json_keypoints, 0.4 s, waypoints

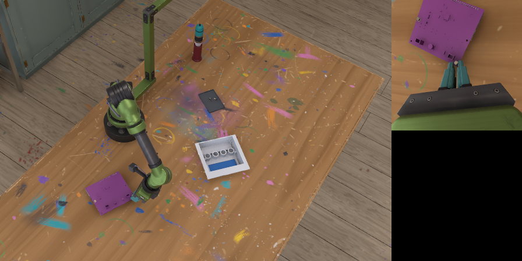R 256 -248 34, -42 -16 -89, -21 97 -8, 10. Camera 841 -889 1657, -29 51 -81, 83 56 6
{"arm": {"points": [306.2, -228.5, 140.8, 259.1, -262.6, 34.7, 252.7, -232.9, 32.4]}}

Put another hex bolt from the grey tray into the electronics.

{"arm": {"points": [307.0, -227.6, 147.6, 260.3, -263.8, 41.7, 253.0, -230.2, 39.1]}}
